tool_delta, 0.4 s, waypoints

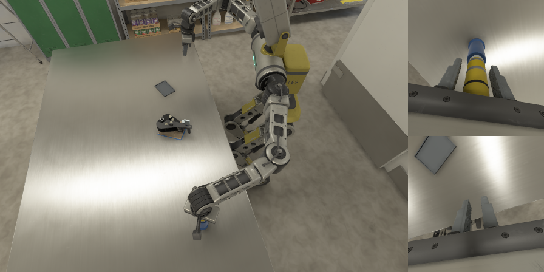R -114 811 1113, -17 98 -2, -11 0 99, 20. L -9 859 212, 2 100 3, -93 1 37, 50. Base. Camera 1743, 0 83 55, 100 0 0

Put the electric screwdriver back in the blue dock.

R500500500 L500500481500500500500 B500500500
